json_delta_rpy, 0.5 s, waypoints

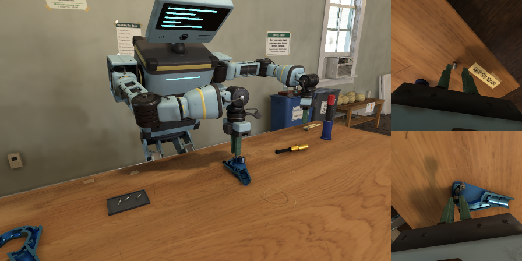R 490 52 813, 0 0 -100, 100 -7 0, 13. L 363 617 817, 0 1 -100, -49 87 1, 26. Base. Camera 1115 -438 1143, -85 44 -29, 47 88 -5

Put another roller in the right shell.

{"right": {"position": {"x": 0.0, "y": 0.0, "z": -12.0}, "rotation": {"roll": 0.1, "pitch": 0.0, "yaw": 0.5}, "grip": 0.00}, "left": {"position": {"x": -0.1, "y": 0.1, "z": -0.8}, "rotation": {"roll": -0.5, "pitch": 0.0, "yaw": -0.5}}, "base": {"forward": 0.0, "left": 0.3, "turn_left": 0.0}}
